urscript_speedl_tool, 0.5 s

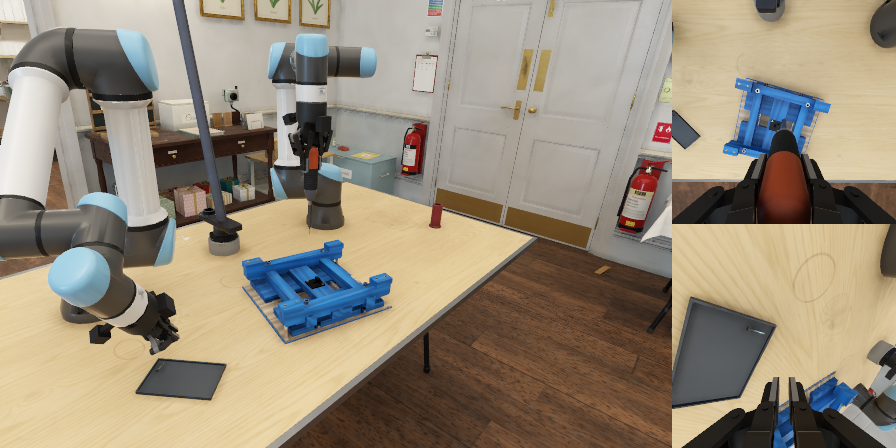R -316 534 694, 16 80 58, -40 -49 77, 10. L -54 263 1049, 1 100 -2, 68 1 73, 36. Camera 624, 1 38 92, 100 -4 0

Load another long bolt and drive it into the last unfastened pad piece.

speedl(in_tool([0.048, -0.015, 0.016, 0.27, 0.59, -1.40]), a=5) # right
rq_move(225) # right
speedl(in_tool([0.039, 0.178, 0.071, 0.00, 0.00, 0.00]), a=5) # left
rq_move(252) # left
